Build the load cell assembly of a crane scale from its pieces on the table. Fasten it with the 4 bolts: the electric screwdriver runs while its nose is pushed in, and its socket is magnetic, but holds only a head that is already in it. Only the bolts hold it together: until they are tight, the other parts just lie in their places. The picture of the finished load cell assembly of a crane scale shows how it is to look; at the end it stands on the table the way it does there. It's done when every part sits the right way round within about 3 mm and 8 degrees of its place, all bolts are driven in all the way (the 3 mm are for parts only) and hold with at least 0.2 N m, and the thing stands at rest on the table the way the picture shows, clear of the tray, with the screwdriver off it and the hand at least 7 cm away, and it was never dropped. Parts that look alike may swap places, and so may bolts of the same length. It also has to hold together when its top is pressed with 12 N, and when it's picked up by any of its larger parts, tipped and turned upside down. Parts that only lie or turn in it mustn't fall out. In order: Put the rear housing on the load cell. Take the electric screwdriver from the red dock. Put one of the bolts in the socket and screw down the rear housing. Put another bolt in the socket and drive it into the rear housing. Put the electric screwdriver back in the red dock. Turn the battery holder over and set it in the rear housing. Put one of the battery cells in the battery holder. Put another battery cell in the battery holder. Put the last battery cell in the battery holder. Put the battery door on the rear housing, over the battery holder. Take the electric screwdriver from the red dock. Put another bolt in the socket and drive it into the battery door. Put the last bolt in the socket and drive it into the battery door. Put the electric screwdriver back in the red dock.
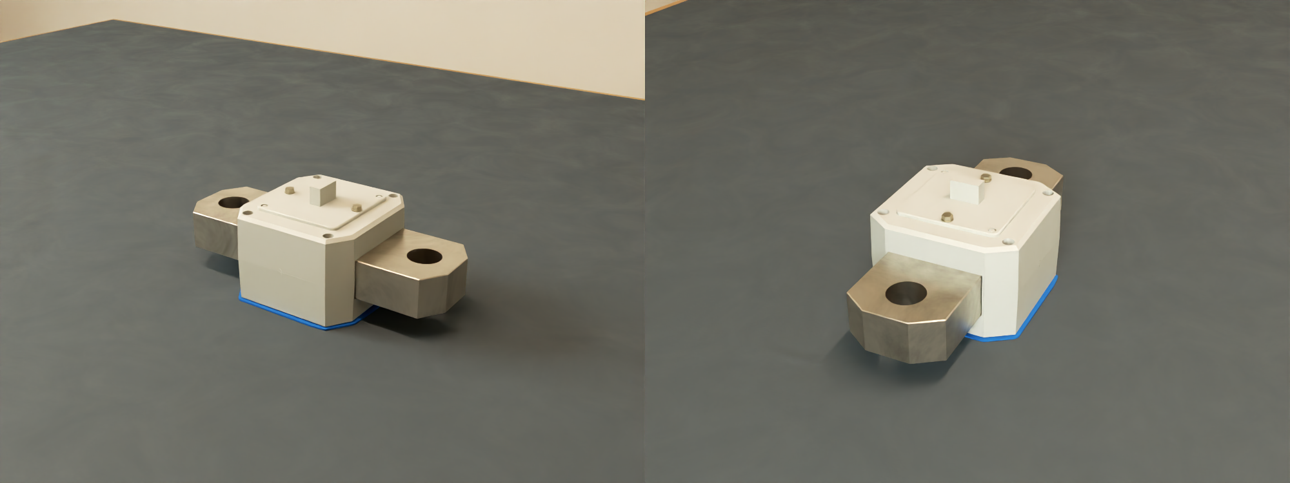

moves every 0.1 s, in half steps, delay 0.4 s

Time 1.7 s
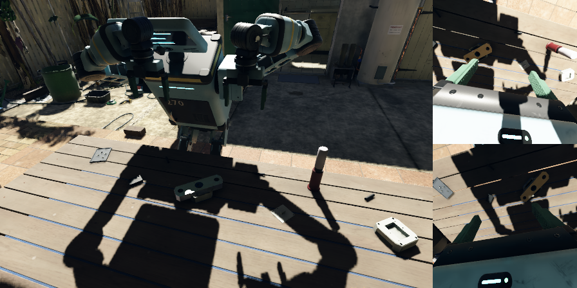C534 R440581451500600500596500472110e378559482 L520587440500600500596500471110e578544489

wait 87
R500498500 L500498500
R501486502 L500486500e498482507
R501468502498500501500 L501468502498500501500e495460512
R501452502 L501452502e496442516
R501446502 L501446502e494432514
R501444502e507454504 L500444500e493428512
R500448500e507458504 L500448500e496432507
R499458498e504460505 L500458500e499440502
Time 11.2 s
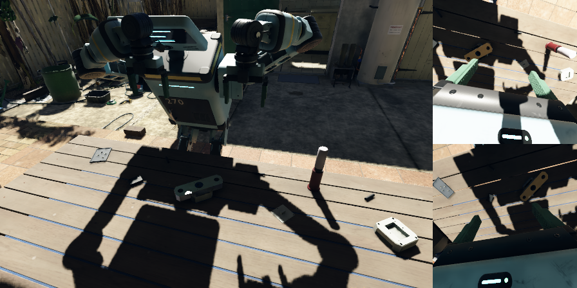C534 R440578451500600499596500472110e378556483 L520583440499600500596500471110e578539490

R499476498 L499476498e499456498
R499496496502500499500 L499496496502500499500
hold
hold
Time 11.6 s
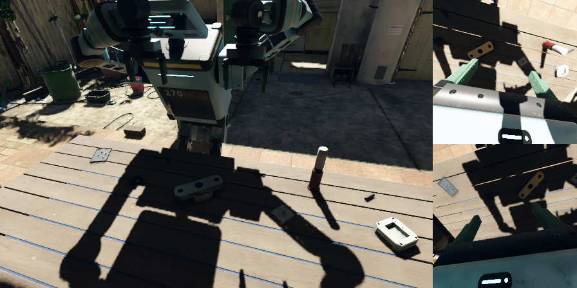C534 R440565451500600499596500472110e380545485 L520571440499600499596500471110e575525493

hold
hold
R500500500
hold
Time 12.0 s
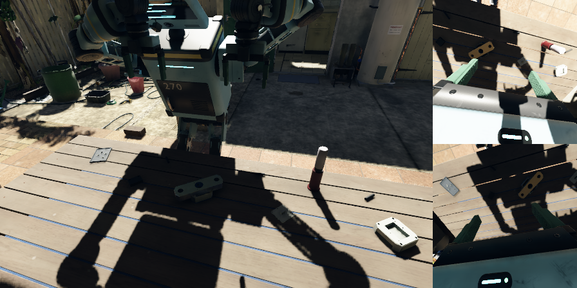C534 R439563451500600500596500472110e380542485 L520569440500600501596500471110e575520492

hold
hold
hold
E500491
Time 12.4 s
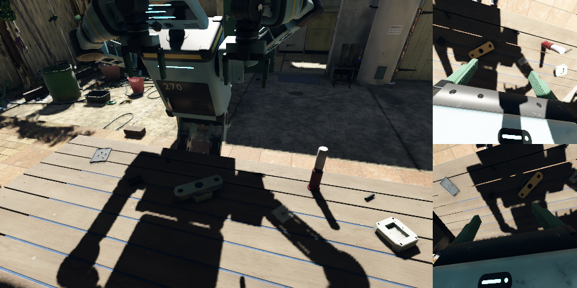C534 R440563451500600500596500472110e380541486 L520568440500600500596500471110e575520493

E500470
E500450
E500446
E500461
hold
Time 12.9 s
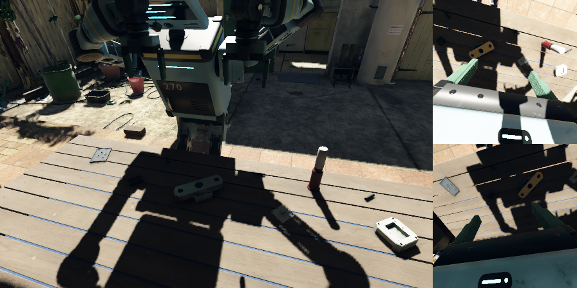C534 R440563451500600500596500472110e380541486 L520568440500600500596500471110e575520493

hold
hold
hold
hold
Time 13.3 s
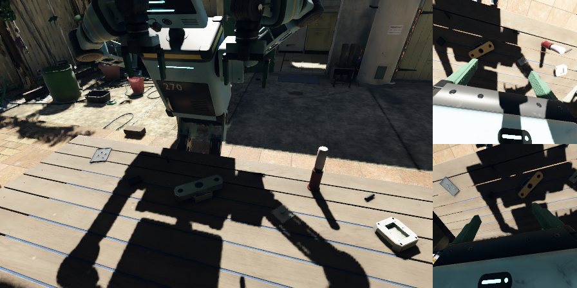C534 R440563451500600500596500472110e380541486 L520568440500600500596500471110e575520493

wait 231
B500501500
B500504500
B500508500
B500513500
L504502499 B500518500
B500522501
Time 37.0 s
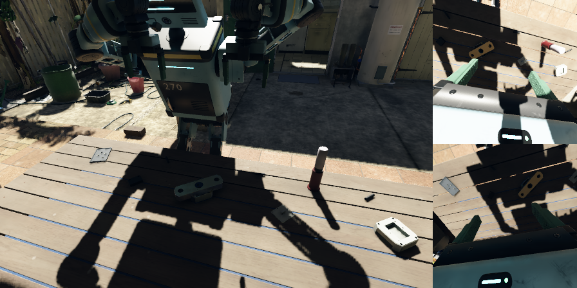C534 R440563451500600500596500472110e380541485 L520568440500600500596500471110e576520492

B500525501
B500528500
B500531500
B500534501
